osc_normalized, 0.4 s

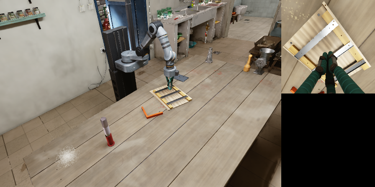R 525 50 824, 0 0 -100, 26 97 0, 5. Base. Camera 1296 -894 1657, -64 51 -58, 67 73 -10

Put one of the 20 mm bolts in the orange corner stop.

[0.098, -0.558, -0.001, 0.008, -0.006, -0.906, 1.00, 0.000, 0.000, 0.000]
